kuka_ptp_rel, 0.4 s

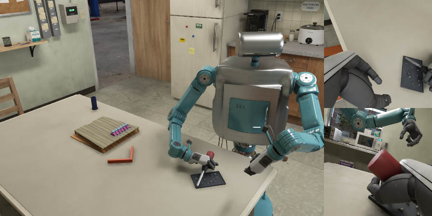R joints 9 34 -18 95 106 -65 -58, 366 -125 17, -22 65 -73, 49 72 49, 0, tips 35 64 103, 20 38 67, 6 38 66. L joints 65 13 -37 75 70 -99 34, 510 35 179, -66 -34 -68, -74 44 50, 14, tips 15 -26 124, 15 -68 125, 7 -44 74. Torso joints 267. Base. Camera 1510 19 899, -85 -31 -43, -33 94 -3

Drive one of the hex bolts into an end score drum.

R: PTP_REL {A1 0.01, A2 0.15, A3 0.08, A4 0.28, A5 0.04, A6 0.00, A7 0.27}
L: PTP_REL {A1 -0.01, A2 0.01, A3 0.01, A4 0.05, A5 0.00, A6 -0.01, A7 0.02}
L: GRIP(14.2)
